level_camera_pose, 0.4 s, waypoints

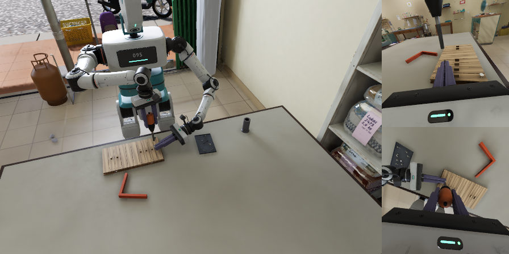R -207 769 902, 1 100 0, -85 1 -53, 38. L -197 943 907, -85 24 -47, -49 0 87, 2. Base. Camera 1761, -1 66 75, 100 2 0
R448692475501600500415501447038 L451736477415524453451500587002 B500500500

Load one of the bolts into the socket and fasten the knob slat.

R448702475500600500415500447028 L451736477415524453451500587000
